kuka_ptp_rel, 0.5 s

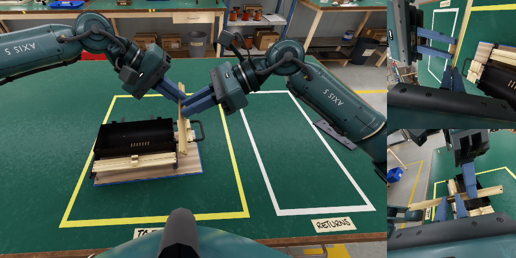R joints 57 37 -47 108 -79 67 -33, 436 -10 231, -1 86 -51, 100 1 -1, 18. L joints 95 37 -90 95 -59 55 -130, 485 8 224, 1 -71 -71, 0 71 -71, 4. Torso joints 321. Base. Camera 110 -5 491, 70 -4 -71, -6 -100 0

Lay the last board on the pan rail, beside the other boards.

R: GRIP(0.0)
L: PTP_REL {A1 0.02, A2 0.01, A3 -0.02, A4 0.01, A5 -0.06, A6 -0.07, A7 0.06}
L: GRIP(19.3)
